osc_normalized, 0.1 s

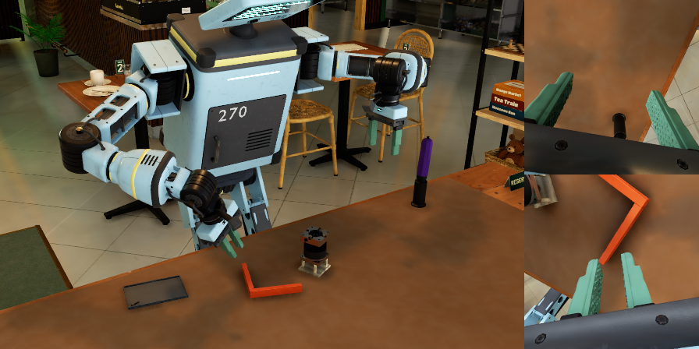R 447 -239 116, -4 44 -90, 40 -82 -42, 22. L 438 237 288, 0 0 -100, -100 0 0, 80. Camera 1559 -826 870, -78 47 -40, 52 86 -1

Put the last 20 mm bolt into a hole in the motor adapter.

[-0.032, -0.096, -0.020, -0.045, 0.057, -0.153, 0.60, 0.000, 0.000, 0.000, 0.000, 0.000, 0.000, -0.45]
